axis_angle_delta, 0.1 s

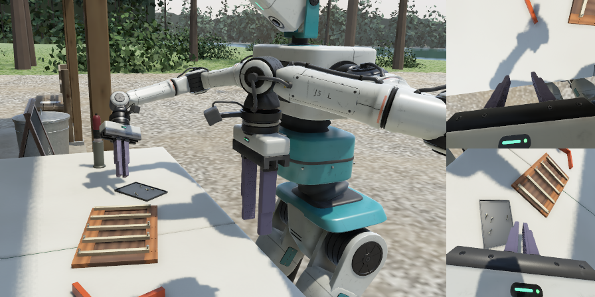R 486 -334 831, 8 62 -78, 92 26 29, 10. L 340 330 938, 0 0 -100, 0 -100 0, 56. Base. Camera 656 948 1257, -36 -90 -26, -93 37 2

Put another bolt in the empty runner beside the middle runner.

right position: -1.2 -2.5 -1.3; rotation: 0.04 0.66 -0.75 16.0
left position: 0.0 0.0 0.0
